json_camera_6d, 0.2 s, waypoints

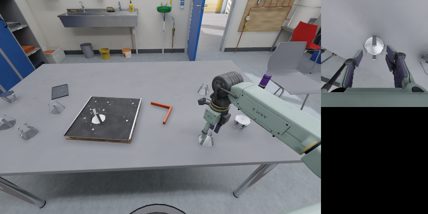R 212 109 610, 0 74 67, 79 -42 46, 62. Base. Camera 556, 0 -74 -67
{"arm": {"position": [0.212, 0.109, 0.610], "rotation": [-0.617, -0.526, 0.586, 0.787, -0.416, 0.455], "gripper": 0.062}, "base": [0.000, 0.000, 0.000]}

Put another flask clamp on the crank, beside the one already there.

{"arm": {"position": [0.212, 0.111, 0.613], "rotation": [-0.617, -0.526, 0.585, 0.787, -0.417, 0.454], "gripper": 0.062}, "base": [0.000, 0.000, 0.000]}
